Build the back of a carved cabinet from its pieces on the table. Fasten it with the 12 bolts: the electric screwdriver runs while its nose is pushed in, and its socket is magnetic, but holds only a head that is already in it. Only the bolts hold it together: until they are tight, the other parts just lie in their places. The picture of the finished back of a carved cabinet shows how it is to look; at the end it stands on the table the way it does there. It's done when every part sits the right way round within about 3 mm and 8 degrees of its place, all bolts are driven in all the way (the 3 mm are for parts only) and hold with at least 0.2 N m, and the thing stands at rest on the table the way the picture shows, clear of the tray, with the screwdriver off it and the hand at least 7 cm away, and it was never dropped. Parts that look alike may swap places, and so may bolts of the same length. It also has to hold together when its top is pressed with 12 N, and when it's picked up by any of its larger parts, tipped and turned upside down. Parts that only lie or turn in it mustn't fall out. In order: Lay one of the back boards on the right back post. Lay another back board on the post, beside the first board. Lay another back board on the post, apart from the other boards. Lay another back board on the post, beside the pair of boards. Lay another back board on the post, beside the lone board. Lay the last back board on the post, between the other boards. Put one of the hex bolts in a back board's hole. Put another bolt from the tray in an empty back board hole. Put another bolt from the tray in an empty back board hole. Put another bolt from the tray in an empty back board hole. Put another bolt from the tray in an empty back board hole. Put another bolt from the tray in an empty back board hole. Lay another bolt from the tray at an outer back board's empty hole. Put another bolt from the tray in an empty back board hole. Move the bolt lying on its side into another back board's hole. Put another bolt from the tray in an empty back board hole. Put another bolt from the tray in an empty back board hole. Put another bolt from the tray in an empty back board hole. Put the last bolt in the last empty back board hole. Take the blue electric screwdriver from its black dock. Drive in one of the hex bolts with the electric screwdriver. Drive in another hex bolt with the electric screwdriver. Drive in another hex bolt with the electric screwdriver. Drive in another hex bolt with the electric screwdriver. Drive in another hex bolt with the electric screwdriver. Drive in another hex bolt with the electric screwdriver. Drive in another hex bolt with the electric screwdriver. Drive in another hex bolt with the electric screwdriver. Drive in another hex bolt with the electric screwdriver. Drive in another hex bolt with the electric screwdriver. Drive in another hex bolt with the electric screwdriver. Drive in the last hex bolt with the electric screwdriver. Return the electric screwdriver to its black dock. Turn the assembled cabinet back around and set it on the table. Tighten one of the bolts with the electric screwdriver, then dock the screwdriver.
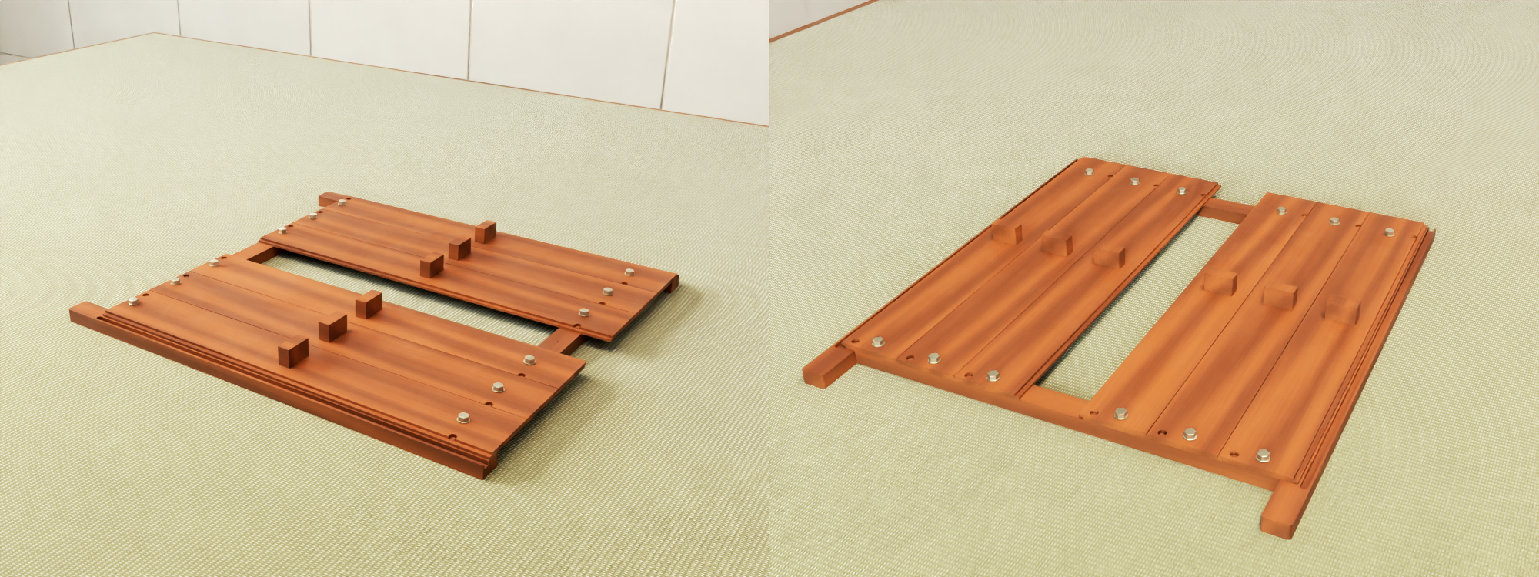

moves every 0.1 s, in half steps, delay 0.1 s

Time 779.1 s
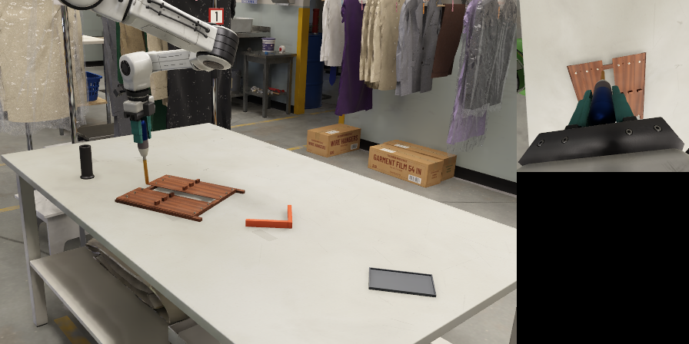C519 R416615668503600508542492590034e478537613

R499498497488500505500
R499502497
R498502499497500501500
R500502500
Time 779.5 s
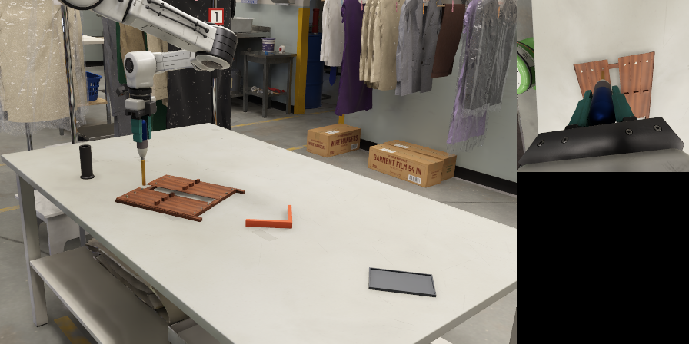C519 R416615667500600500542500591034e477537615

hold
hold
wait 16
R497498501
R496500503
